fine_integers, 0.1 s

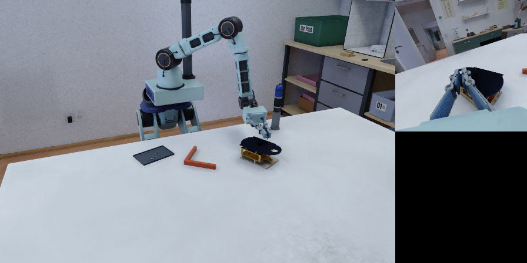R 599 236 104, 97 -20 -13, -20 -98 0, 6. Base. Camera 1581 -430 663, -85 32 -43, 35 93 -1
59923,23648,10360,22547,-2276,19731,608,0,0,0

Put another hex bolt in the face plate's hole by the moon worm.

59932,23633,9833,22520,-2232,19766,35,-4,14,0
